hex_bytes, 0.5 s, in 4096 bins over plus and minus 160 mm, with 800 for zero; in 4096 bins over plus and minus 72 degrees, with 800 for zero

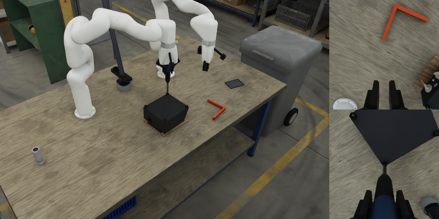R 30 881 1379, 1 100 1, -98 2 -19, 34. L 257 913 1464, 1 100 -2, -34 -1 -94, 14. Camera 1172, 1 65 76, 100 -1 0

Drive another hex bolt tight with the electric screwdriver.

80B80682A800800800FFF800800800800800800D7B
